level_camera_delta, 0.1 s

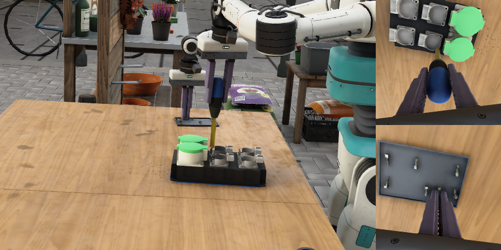R 25 587 2170, -1 100 3, -98 0 -18, 3. L 101 398 1682, -4 99 12, -95 0 -31, 36. Base. Camera 1363, 2 27 96, 100 -6 0

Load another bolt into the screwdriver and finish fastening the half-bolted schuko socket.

R499500500500500500497 L501504500499501499490 B500500500
